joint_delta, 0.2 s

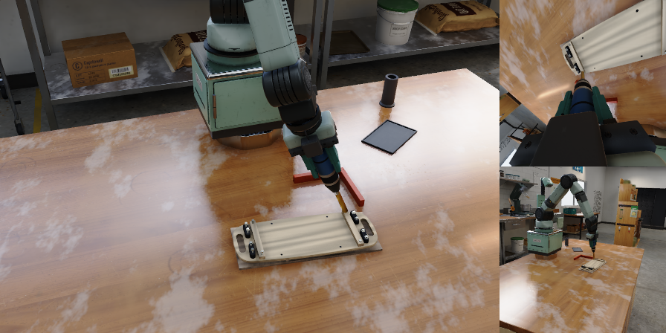R joints 19 40 19 117 26 29 -7, 426 37 925, 0 42 -91, -34 -86 -39, 36. Camera 1178 -361 1541, -77 24 -59, 30 95 0

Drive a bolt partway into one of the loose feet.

R496492494497495510504491
